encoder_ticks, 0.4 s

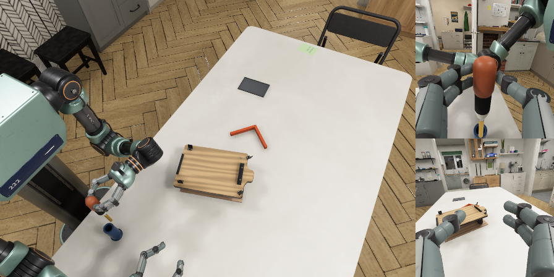R joints 34 -1 72 86 -79 17, 633 -2 272, 20 98 -1, 98 -20 -2, 56, tips 0 -37 146, 12 36 147, -12 36 147. L joints 1 1 123 95 -100 35, 341 12 291, -19 -98 -4, -98 19 1, 27, tips 0 22 145, 12 -22 146, -12 -22 146. Torso joints 679. Base. Camera 838 -58 1088, -32 46 -83, 86 50 -5
2431,2040,2871,3023,1151,2243,56,0,-37,146,12,36,147,-12,36,147,2062,2059,3449,3133,910,2442,27,0,22,145,12,-22,146,-12,-22,146,679,0,0,2048

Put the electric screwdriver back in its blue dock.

2431,2040,2871,3023,1151,2243,56,0,-38,146,12,36,147,-12,36,147,2027,1977,3424,3052,864,2382,12,0,-11,128,12,3,136,-12,6,133,679,0,0,2048
